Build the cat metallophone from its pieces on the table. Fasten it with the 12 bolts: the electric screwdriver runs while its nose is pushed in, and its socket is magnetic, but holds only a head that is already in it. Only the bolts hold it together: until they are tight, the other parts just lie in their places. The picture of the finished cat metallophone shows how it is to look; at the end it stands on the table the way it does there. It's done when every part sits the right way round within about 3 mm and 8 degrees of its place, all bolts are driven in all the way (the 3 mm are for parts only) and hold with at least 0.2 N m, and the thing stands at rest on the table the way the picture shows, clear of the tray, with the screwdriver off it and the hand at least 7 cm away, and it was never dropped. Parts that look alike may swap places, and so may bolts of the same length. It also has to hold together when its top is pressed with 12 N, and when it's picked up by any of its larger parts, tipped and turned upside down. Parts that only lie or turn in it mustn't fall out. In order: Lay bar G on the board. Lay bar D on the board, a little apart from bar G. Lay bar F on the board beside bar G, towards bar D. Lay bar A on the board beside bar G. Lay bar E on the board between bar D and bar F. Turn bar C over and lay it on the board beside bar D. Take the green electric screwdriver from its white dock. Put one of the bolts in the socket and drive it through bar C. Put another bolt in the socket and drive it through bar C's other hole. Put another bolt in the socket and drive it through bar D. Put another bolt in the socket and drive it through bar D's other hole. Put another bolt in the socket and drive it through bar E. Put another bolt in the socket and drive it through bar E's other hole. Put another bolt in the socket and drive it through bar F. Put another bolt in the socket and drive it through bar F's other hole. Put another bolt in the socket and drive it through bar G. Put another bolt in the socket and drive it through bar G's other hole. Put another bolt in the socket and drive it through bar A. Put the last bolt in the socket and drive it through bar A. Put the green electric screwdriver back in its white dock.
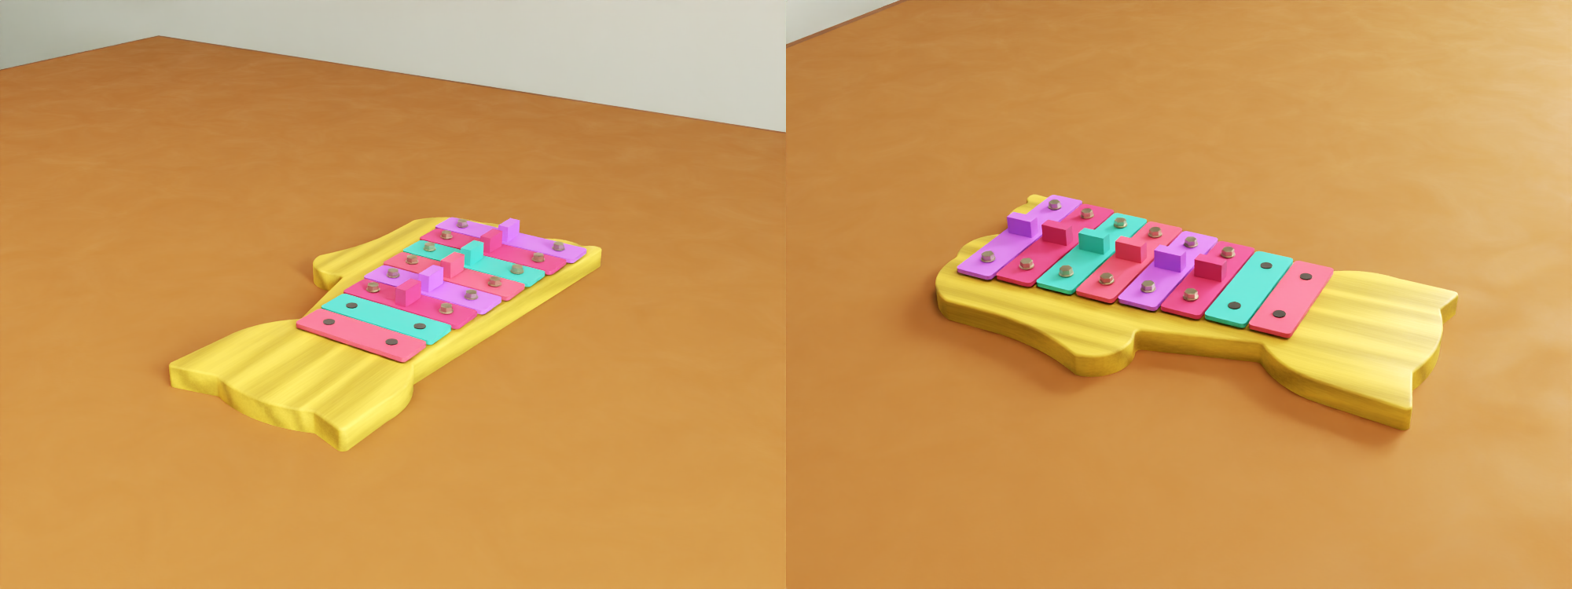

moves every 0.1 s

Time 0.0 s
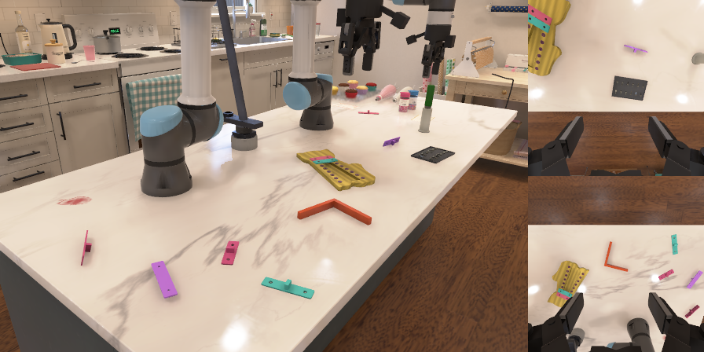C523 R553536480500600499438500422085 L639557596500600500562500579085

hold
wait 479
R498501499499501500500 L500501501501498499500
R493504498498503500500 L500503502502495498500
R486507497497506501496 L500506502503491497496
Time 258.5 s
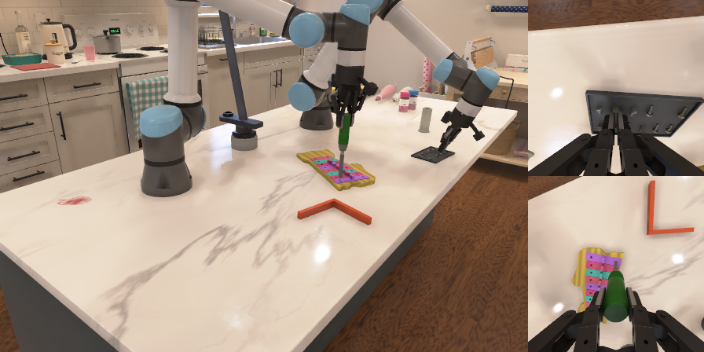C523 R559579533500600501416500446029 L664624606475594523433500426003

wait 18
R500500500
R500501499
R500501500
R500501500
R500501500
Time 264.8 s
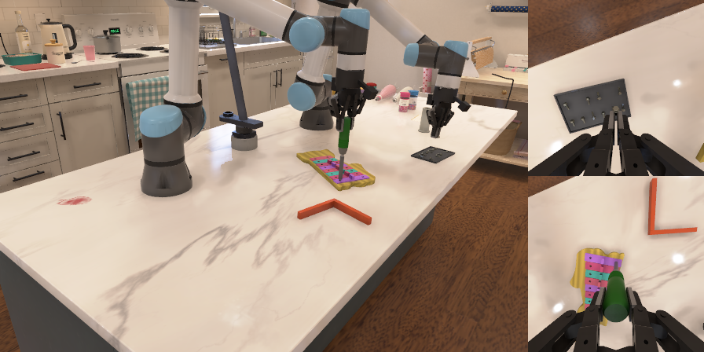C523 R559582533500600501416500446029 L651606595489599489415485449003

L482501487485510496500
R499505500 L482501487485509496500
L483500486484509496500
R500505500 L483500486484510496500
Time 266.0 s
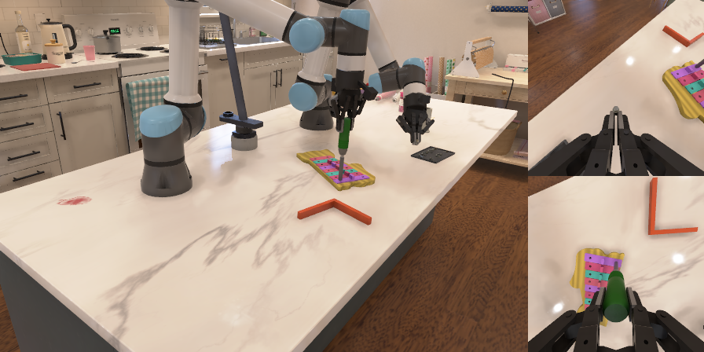C523 R559582533500600501416500446029 L627606575490570429401490504003

L481501486484510496500
L483500487485510496500
L485500489487508497500
L489500491490506498500
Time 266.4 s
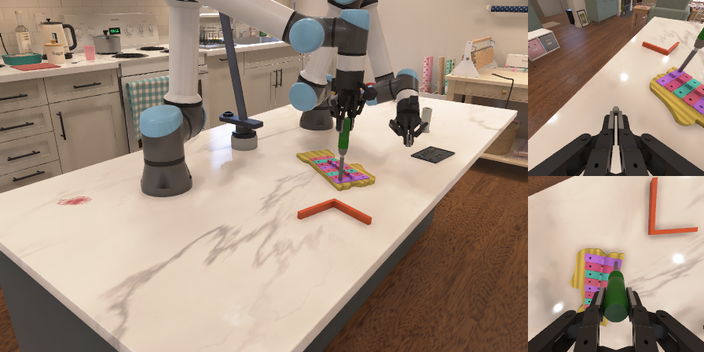C523 R559582533500600501416500446029 L619606570484556419402499518003

L493500494493504499500
hold
hold
hold
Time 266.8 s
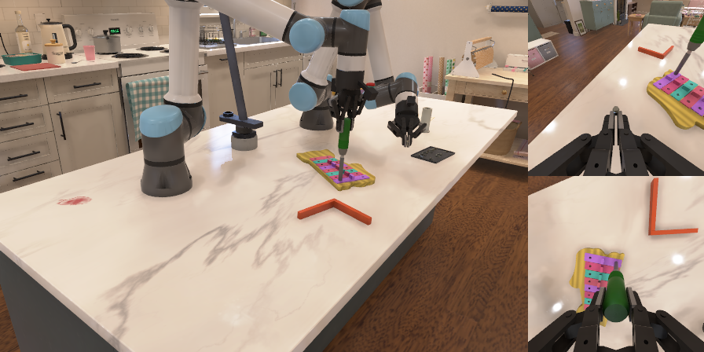C523 R559582533500600501416500445029 L618606569482552417402500521003

hold
hold
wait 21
R500502500
R500498500
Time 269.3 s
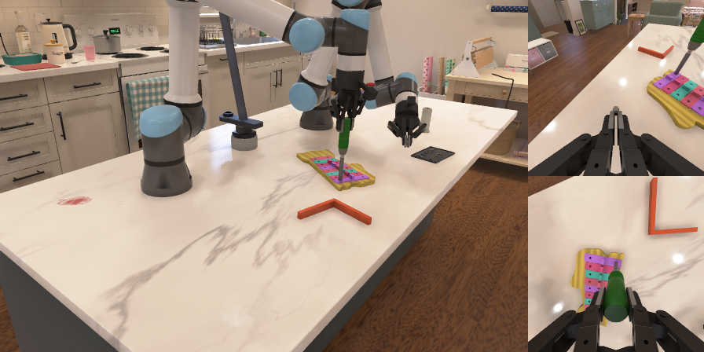C523 R559582533500600501416500446029 L618606569482552417402500521003

R500495500
R500492501
R500484501
R500477500
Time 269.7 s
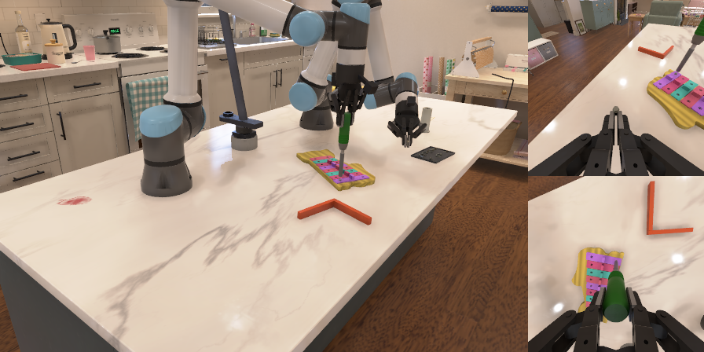C523 R559577533500600501416500446029 L618606569482552417402500521003

R504469501500499500500
R510460504500496500500
R519460509500490500500
R528470514500485500500
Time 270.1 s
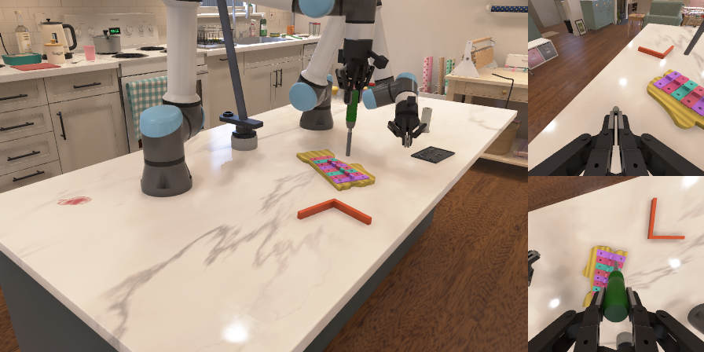C523 R565561536500600501422500437029 L618606569482552417402500521003

R535482517500483501500
R537488519500482500500
R537491520501481500500
R535492519501482499500
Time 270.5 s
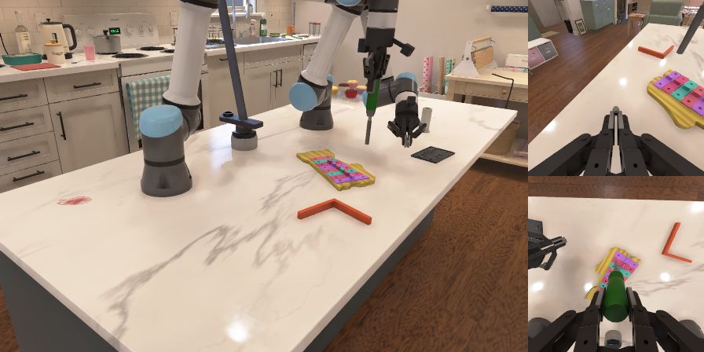C523 R579556543499600500440500420029 L618606569482552417402500521003

R534493519500482499500
R535492519500482499500
R536493519500482500500
R536494519501482500500
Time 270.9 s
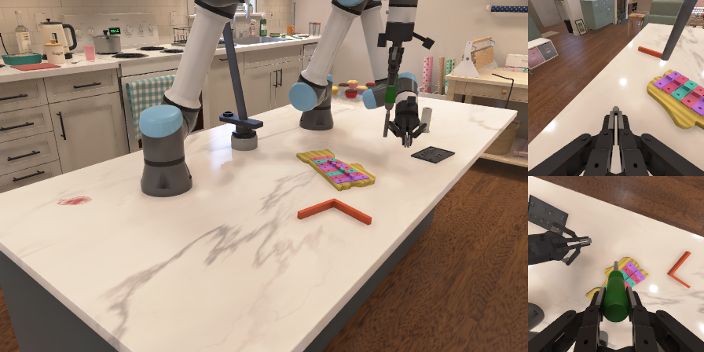C523 R594553552499600500464500407029 L618606569482552417402500521003

R536494519501482500500
R535493520500482499500
R535495520500482499500
R535498518501482500500
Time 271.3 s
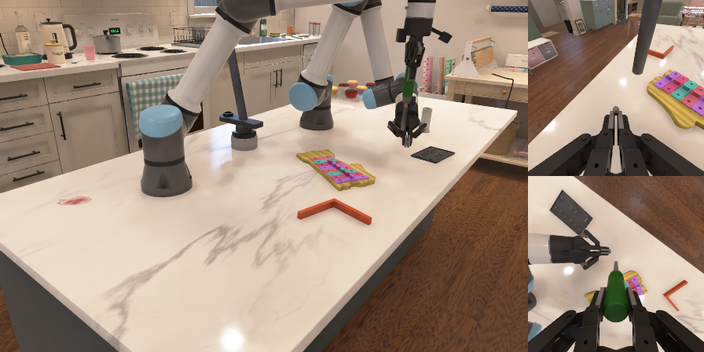C523 R610550561499600500491500400029 L618606569482552417402500521003

R528507514501486500500
R515518508500492500500
R505520503
R501514501 L500500500
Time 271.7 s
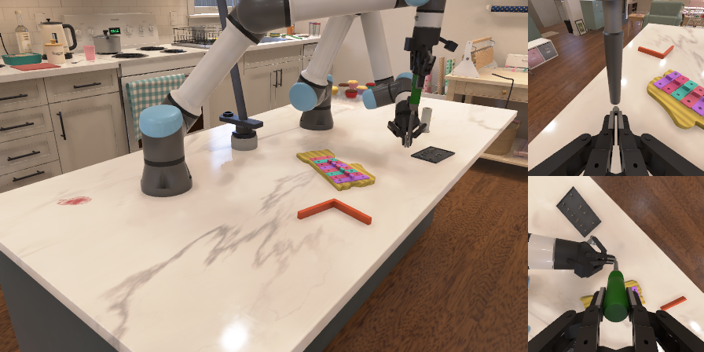C523 R618557565498600500505500400029 L618606569482552417402500521003

R500506500
R500502500
hold
hold
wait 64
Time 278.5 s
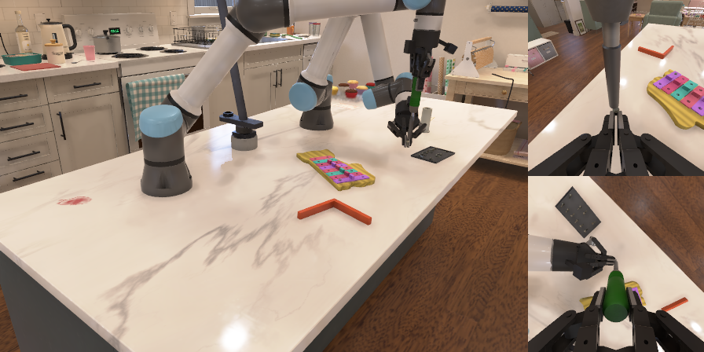C523 R618559565498600500505500400029 L618606569482552417402500521003

R499502500500501500500
R498504500500502500500
R499504501
R499503501
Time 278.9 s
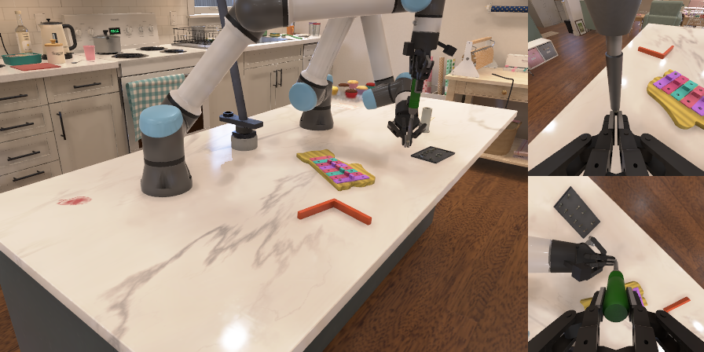C523 R617560565498600500503500400029 L618606569482552417402500521003

R499503502
R500501502
R500501501
R500502500
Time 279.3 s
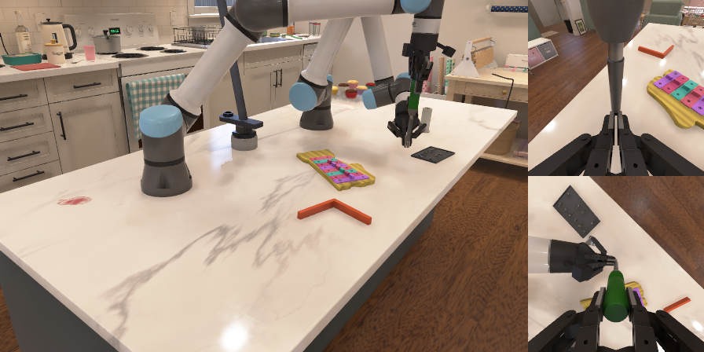C523 R617561566499600500503500400029 L618606569482553417402500521003

L500499500
hold
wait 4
R500501500501497500500
R500501500501494500500
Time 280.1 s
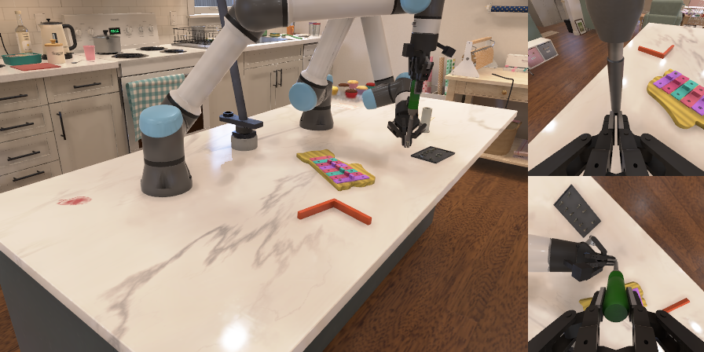C523 R617561565499600500506500400029 L618606569482553417402500521003

R500501500501492500500
R500501500501491500500
R500500500500497500500
R500500500500505500500
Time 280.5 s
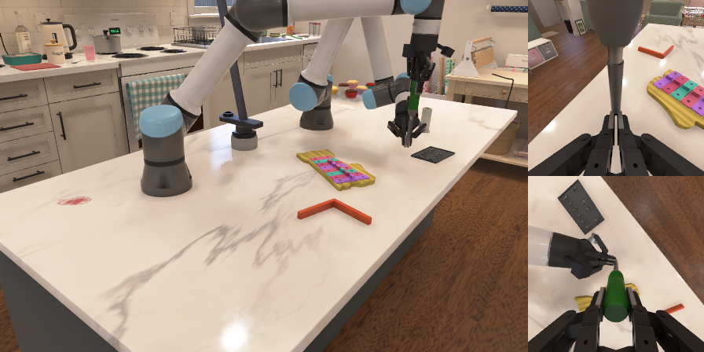C523 R617561565499600500513500401029 L618606569482552417402500521003

R500500500500511500500
R500500500500513500500
R500500500500513500500
R500500500500512500500
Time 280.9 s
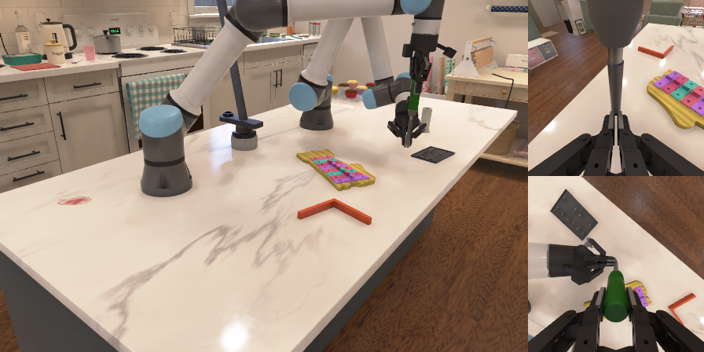C523 R617561565499600500494500400029 L618606569482552417402500521003

R500500500500505500500
R500500500500497500500
R500500500500492500500
R500500500500491500500
